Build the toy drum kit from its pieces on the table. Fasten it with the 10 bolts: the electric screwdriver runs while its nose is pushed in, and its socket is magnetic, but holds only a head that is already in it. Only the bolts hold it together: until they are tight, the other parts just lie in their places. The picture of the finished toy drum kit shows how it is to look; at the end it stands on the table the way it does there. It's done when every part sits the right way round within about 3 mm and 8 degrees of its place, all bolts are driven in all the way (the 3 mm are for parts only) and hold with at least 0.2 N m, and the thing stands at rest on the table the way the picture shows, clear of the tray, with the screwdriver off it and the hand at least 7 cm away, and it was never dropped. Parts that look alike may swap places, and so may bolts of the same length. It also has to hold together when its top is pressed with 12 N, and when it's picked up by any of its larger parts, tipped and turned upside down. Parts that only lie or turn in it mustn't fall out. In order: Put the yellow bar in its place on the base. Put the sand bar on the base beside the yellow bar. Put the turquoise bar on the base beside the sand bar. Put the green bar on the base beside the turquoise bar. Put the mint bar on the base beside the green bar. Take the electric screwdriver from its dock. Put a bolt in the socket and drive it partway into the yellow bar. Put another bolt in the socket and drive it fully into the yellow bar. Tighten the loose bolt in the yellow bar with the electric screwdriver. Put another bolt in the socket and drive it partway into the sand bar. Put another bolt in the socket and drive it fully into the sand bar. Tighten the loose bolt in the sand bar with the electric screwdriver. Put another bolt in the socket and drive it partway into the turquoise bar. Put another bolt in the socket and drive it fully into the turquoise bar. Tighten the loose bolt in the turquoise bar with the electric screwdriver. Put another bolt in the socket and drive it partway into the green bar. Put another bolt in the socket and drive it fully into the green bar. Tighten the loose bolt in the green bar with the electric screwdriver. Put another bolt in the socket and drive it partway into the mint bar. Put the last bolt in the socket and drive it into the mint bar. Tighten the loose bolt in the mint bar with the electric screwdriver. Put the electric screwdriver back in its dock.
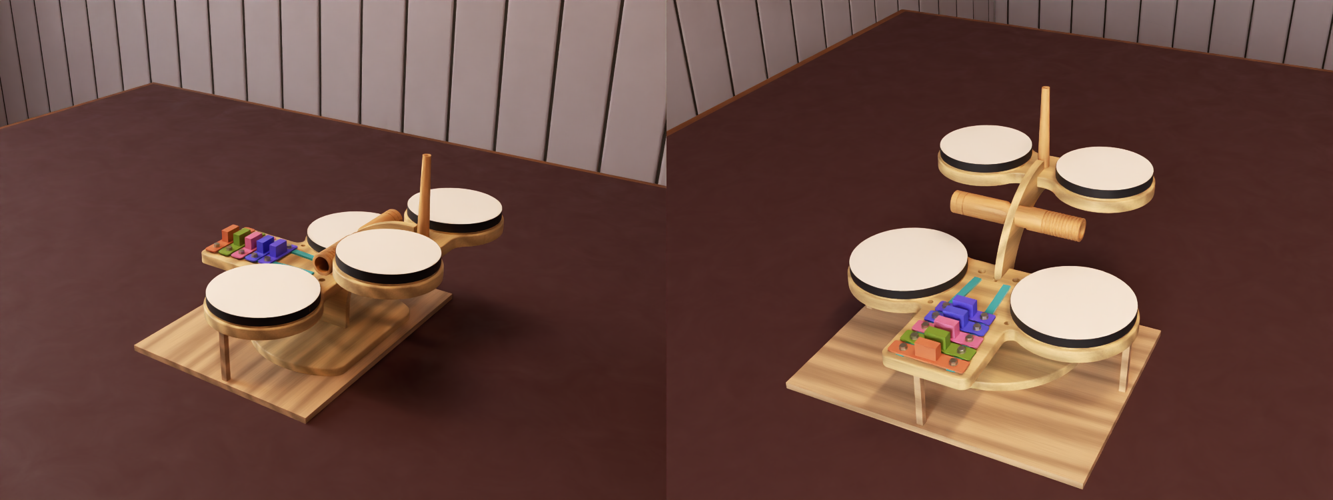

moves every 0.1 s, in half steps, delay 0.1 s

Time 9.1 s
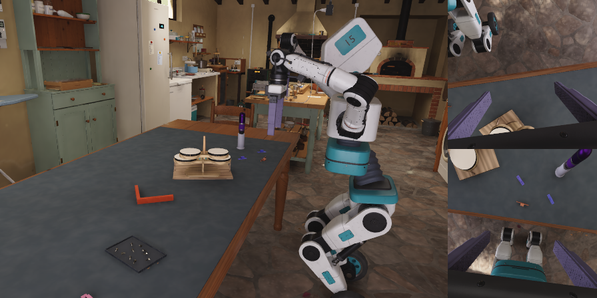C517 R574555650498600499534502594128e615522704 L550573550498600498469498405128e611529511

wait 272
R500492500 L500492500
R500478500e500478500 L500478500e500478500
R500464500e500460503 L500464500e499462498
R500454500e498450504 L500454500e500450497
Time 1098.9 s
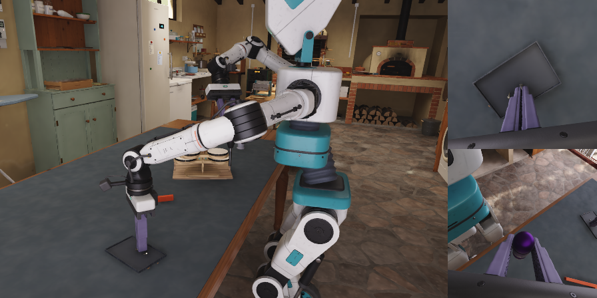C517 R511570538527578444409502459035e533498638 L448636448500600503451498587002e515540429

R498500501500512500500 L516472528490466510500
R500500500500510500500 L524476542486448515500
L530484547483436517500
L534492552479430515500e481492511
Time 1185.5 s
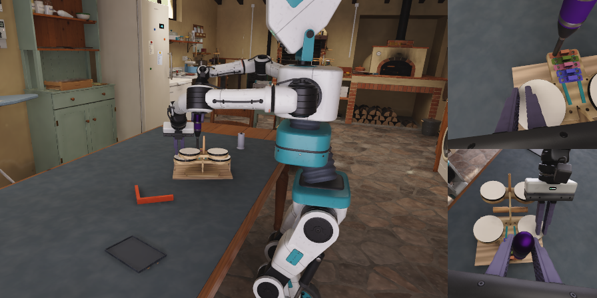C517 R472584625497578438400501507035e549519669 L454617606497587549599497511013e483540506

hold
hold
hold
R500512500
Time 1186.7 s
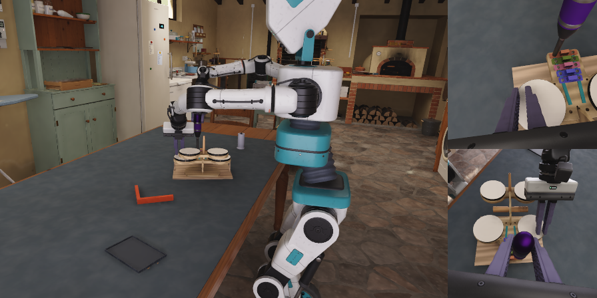C517 R472585626496578438400501507035e549519669 L454617606497587549599497511012e483540506

hold
R498512501
hold
hold
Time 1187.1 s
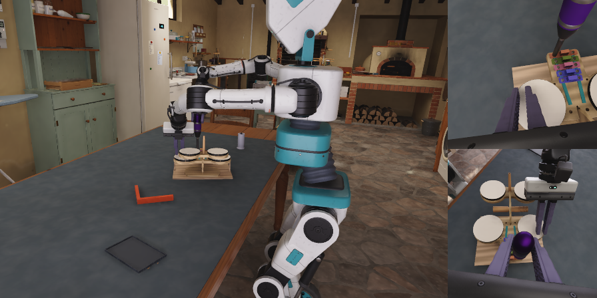C517 R472585626497578438400501507035e549519669 L454617606497587549599497511012e483540506

hold
hold
hold
hold
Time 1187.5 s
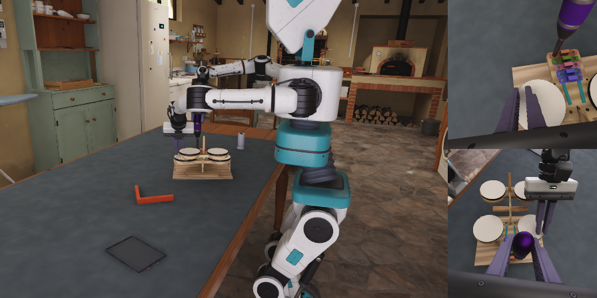C517 R472585626497578438400501507035e548519669 L454617606497587549599497511012e483540506

hold
hold
R500510500
hold
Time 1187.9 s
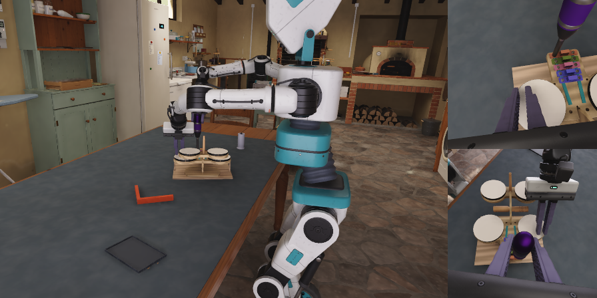C517 R472585625497578438400501507035e548519669 L454617606497587549599497511012e483540506

R500510500500502500500
hold
hold
hold
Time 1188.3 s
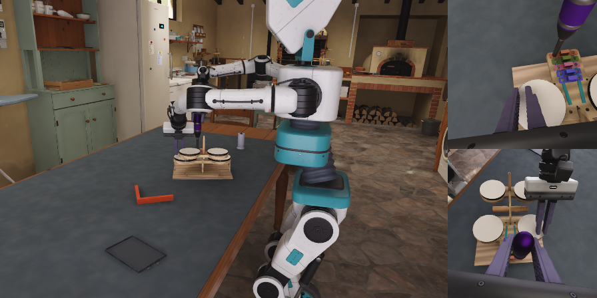C517 R472585625496578438400501507035e549519669 L454617606497587549599497511012e483540506

R498508501
R498502501
R498494501
R498484501
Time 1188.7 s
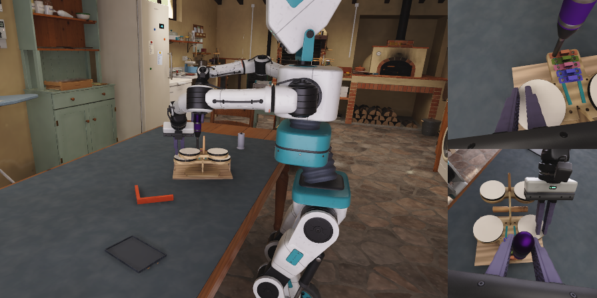C517 R472584625496578438400501507035e549519669 L454617606497587549599497511012e483540506

R503478500
R508468501
R520474500
R536488501
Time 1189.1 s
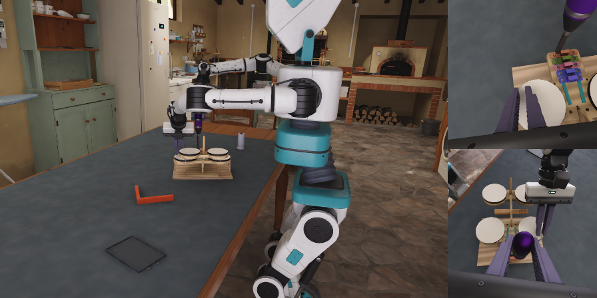C517 R474579625496578438400501508035e552516671 L454617606497587549599497511012e483540506

R544498502
R540502503e536492518
R526502501
R512500499
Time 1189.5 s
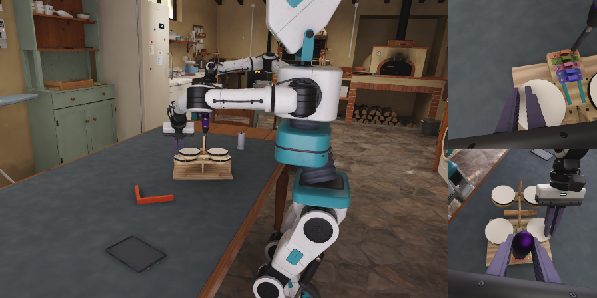C517 R482579626496578438400501508035e558515674 L454617606497587549599497511012e483540506

hold
R498498501
hold
hold
hold
